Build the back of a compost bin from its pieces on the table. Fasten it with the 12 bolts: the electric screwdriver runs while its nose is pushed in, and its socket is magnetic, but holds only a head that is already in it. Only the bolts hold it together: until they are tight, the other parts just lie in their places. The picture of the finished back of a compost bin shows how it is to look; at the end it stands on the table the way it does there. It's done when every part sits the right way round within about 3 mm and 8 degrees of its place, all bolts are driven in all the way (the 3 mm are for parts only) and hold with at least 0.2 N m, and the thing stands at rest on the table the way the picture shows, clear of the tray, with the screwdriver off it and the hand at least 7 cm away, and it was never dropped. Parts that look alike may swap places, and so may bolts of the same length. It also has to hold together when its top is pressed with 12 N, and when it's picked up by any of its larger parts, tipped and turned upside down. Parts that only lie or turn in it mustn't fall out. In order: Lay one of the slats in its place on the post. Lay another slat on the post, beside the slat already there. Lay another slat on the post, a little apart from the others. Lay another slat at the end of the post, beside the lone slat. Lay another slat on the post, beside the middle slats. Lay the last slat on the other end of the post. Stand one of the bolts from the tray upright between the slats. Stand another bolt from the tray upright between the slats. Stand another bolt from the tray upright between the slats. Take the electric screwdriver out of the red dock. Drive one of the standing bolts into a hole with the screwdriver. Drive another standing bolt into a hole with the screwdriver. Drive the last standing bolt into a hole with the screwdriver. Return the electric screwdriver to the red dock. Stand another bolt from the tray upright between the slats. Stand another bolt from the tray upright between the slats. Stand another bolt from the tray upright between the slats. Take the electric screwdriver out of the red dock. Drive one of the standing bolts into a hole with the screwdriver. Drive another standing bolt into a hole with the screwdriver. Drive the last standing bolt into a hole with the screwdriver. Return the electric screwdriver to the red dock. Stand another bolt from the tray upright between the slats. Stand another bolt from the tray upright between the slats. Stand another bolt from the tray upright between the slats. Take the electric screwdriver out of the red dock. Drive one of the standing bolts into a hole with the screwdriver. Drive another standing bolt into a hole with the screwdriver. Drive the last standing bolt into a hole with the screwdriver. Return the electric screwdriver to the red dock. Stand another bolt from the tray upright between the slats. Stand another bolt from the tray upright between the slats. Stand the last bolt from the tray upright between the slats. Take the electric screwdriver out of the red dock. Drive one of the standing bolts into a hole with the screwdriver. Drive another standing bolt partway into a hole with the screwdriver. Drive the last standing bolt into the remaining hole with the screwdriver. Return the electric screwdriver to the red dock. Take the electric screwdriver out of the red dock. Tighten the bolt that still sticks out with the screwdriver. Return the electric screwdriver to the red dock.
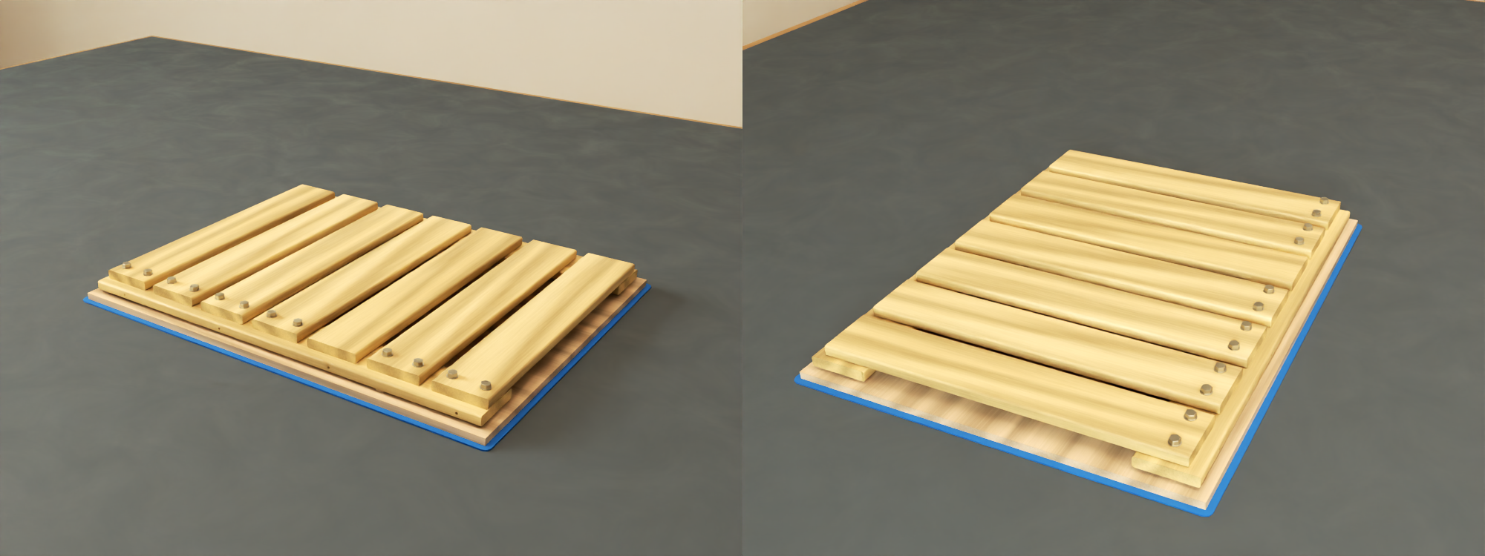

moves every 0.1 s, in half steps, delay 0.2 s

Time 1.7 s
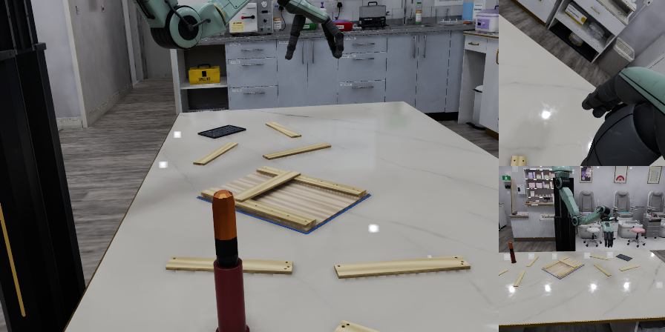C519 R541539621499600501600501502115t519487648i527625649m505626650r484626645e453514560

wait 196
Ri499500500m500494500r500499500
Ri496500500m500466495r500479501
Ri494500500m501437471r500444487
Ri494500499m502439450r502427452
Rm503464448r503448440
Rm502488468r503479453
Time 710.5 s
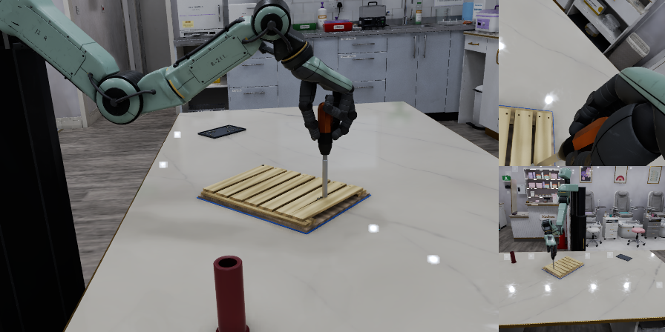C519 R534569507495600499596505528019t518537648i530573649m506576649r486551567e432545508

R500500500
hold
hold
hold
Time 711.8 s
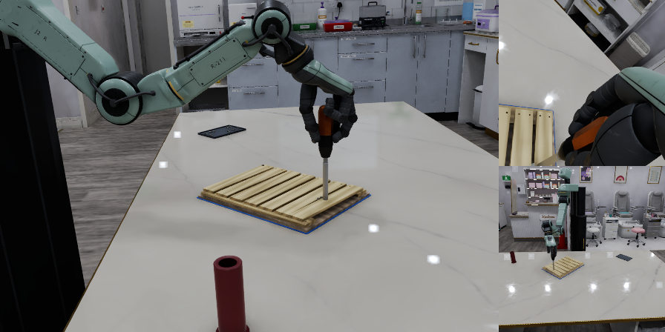C519 R534569507496600499596505528019t519537648i531573649m506576649r486551567e431546508

hold
R500500500
hold
hold
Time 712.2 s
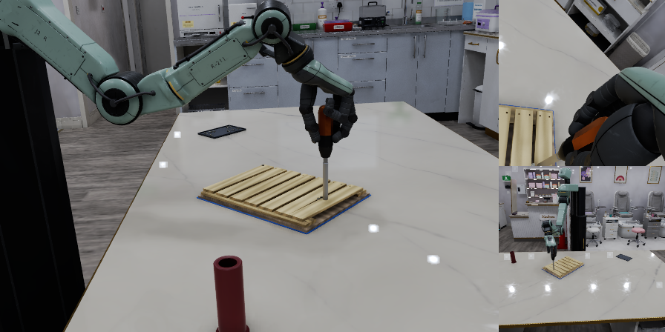C519 R534569507496600499596504528019t519537648i531573649m506576649r486551567e431546508

hold
hold
hold
hold
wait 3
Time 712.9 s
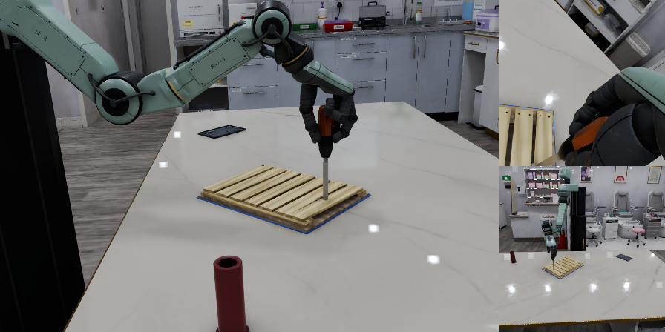C519 R534570507496600499596504528019t519537648i531573649m506576649r486551567e431546508

hold
hold
hold
hold
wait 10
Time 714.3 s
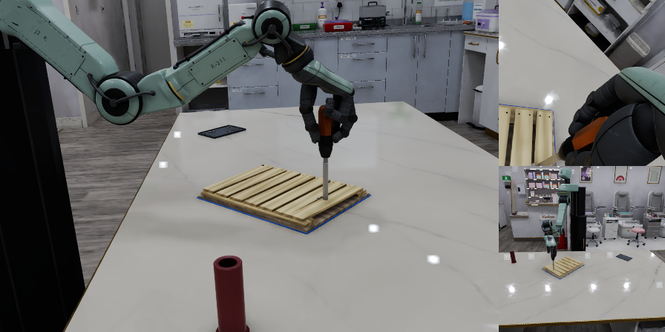C519 R534570507496600499596504528019t519537648i531573649m506576649r486551567e431546508

hold
hold
R496498501m501479490
R490498503
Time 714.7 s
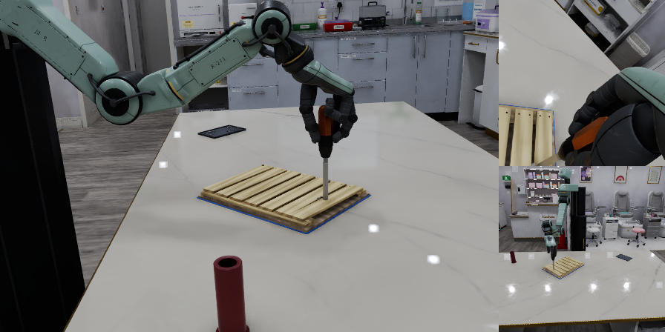C519 R534570507496600499596504528019t519537648i531573649m506576649r486551567e431546508

R488496504
R488496501m500480490
R487496500
R486496498
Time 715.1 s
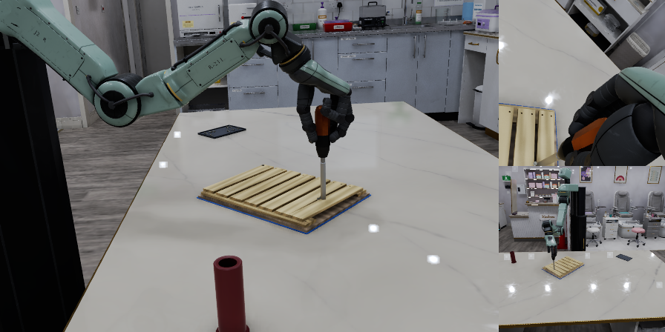C519 R532569507496600499596504528019t519537648i531573649m508576649r486551567e430547508

R489498496t506538484m499480491
R491498492
R490498490
R487498490t506538484
